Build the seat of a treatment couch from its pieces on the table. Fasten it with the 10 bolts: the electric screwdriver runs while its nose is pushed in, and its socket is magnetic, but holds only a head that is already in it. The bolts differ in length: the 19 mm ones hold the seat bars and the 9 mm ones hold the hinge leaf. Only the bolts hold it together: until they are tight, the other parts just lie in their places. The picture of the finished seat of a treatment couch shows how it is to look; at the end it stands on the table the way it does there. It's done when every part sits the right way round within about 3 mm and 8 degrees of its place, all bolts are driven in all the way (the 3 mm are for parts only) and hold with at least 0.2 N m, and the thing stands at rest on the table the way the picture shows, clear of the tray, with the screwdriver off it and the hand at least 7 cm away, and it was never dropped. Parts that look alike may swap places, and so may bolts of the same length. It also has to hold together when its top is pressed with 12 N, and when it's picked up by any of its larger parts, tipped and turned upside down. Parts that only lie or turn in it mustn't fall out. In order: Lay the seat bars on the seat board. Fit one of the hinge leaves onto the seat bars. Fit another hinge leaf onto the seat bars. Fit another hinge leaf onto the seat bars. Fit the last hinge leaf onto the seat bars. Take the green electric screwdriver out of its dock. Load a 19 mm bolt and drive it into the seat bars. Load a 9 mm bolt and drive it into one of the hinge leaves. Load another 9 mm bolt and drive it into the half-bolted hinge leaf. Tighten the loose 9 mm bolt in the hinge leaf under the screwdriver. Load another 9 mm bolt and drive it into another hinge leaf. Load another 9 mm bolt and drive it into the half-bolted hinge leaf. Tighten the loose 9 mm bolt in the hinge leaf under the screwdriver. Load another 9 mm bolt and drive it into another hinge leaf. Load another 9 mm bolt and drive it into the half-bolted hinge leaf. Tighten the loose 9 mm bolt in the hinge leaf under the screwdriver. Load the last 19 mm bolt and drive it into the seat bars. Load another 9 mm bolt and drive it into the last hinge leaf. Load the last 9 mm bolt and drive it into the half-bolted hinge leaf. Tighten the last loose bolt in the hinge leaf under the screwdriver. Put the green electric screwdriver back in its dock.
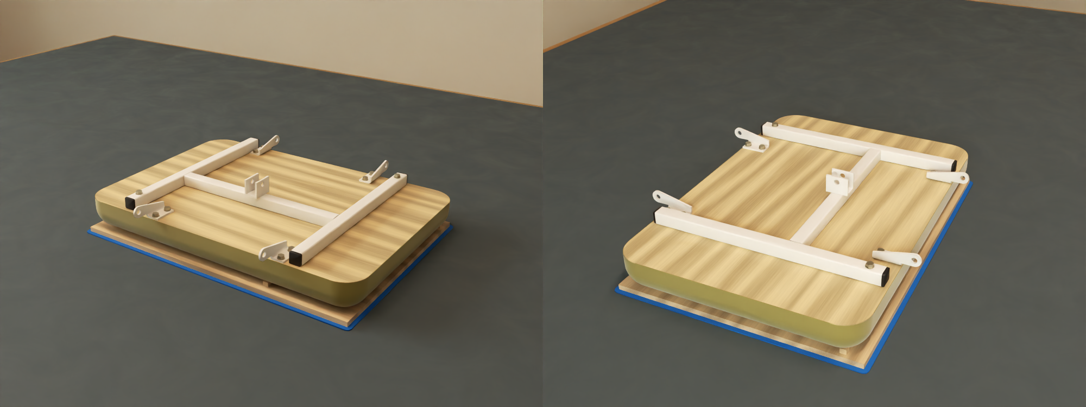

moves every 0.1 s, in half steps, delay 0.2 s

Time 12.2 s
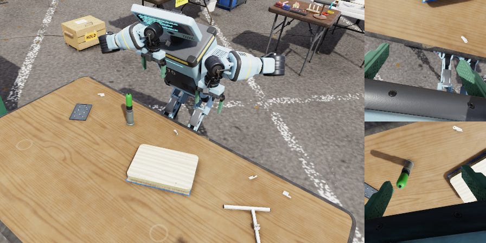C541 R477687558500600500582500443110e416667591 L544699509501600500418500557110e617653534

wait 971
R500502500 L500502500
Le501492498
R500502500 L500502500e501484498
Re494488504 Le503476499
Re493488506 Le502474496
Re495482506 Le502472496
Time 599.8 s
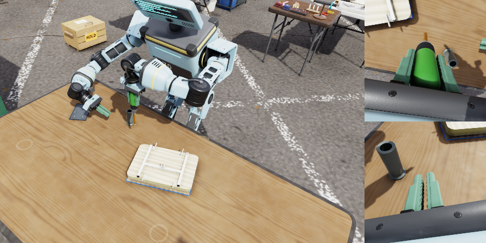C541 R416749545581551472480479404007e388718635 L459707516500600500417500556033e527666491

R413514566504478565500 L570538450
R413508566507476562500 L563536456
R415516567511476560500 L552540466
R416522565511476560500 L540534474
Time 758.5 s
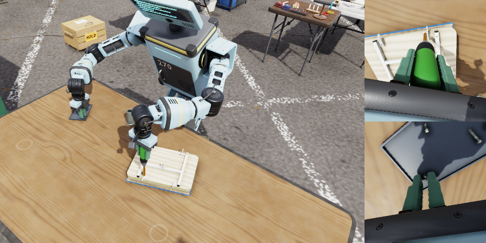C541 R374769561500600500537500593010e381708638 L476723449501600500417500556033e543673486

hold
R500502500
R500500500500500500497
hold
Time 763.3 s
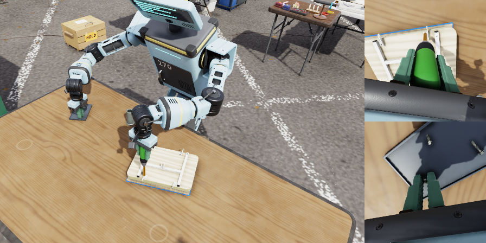C541 R371771562500600500537500593009e381707639 L476723449501600500417500556033e543673486

R510488498
R512490497500500500503
R511496494500500500503
R509500495500500500496
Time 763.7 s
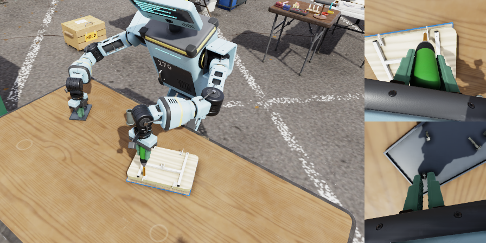C541 R373768562500600500537500593012e380707639 L476723449501600500417500556033e543673486

R505500498
hold
hold
hold
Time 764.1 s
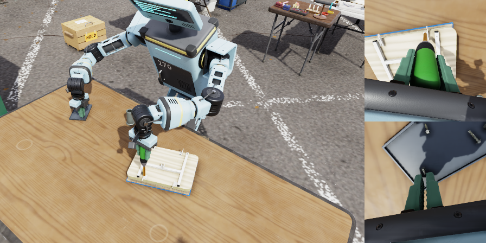C541 R374768561500600500537500593006e381707638 L476723449501600500417500556033e543673486

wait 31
R500504500
R500510500500498500500
R500512500500496500500
R498510499
R498508499
R500506500
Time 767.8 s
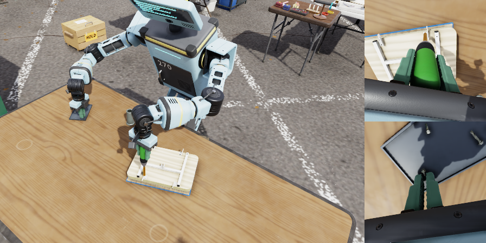C541 R374770561500600500536500593006e381708638 L476723449501600500417500556033e543673486

R500504500
hold
hold
hold
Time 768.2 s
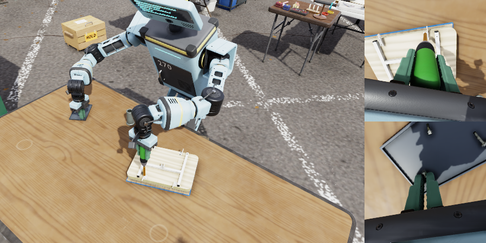C541 R374771561500600500535500594006e381708637 L476723449501600500417500556033e543673486

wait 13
R500502500500500500503
R500502500500500500503
hold
hold
hold
hold
R500502500500500500503
R500502500500500500503
R499502502500500500495
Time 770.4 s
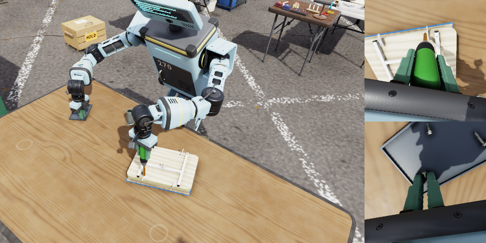C541 R374771561500600500535500594011e381708637 L476723449501600500417500556033e543673486

hold
R499502502500500500497
R500502500500500500503
R500502500
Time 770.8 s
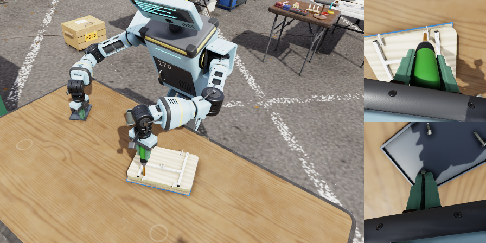C541 R374771561500600500535500594003e381708637 L476723449501600500417500556033e543673486

hold
hold
hold
hold
